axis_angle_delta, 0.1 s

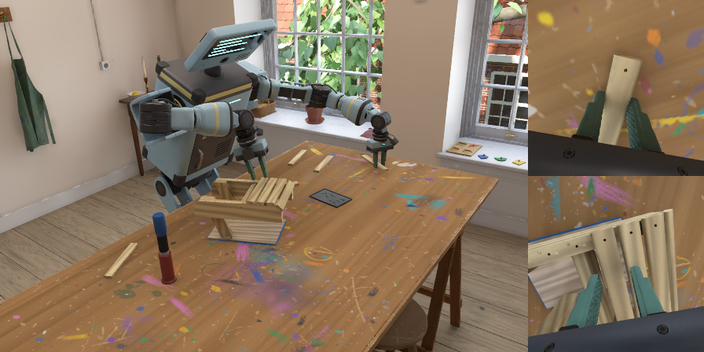R 436 -147 205, 24 10 -97, 88 40 26, 35. L 571 528 33, 0 0 -100, -54 -84 0, 27. Base. Camera 1427 -1297 868, -59 70 -40, 78 62 -6

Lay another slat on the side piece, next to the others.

right position: 0.0 0.0 1.3; rotation: -0.16 0.97 -0.16 0.1
left position: -0.1 -0.1 1.4; gripper: 0.0
base: 0.0 0.0 0.0
